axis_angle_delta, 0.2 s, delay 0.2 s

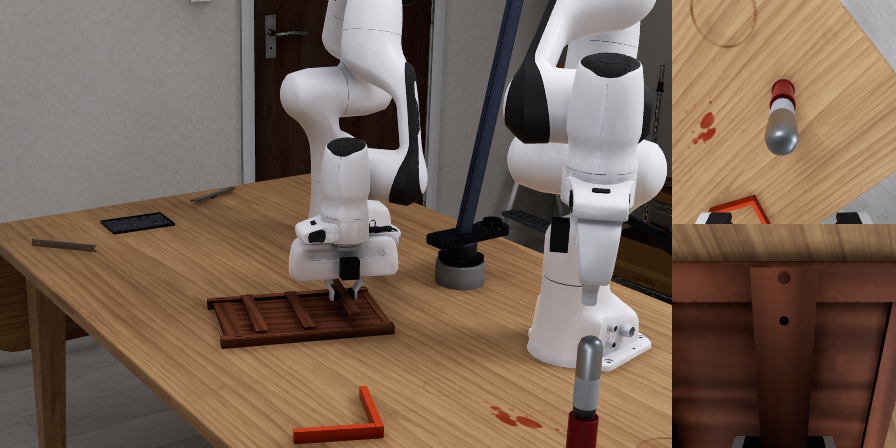R 300 19 44, 0 0 -100, -94 35 0, 20. L 380 671 292, 0 0 -100, 71 71 0, 55. Camera 1359 1529 774, -54 -78 -31, -83 56 2

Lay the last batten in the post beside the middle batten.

right position: 0.3 0.6 -1.5; rotation: 0.91 -0.40 0.12 0.1; gripper: 0.0
left position: 0.0 0.0 0.0
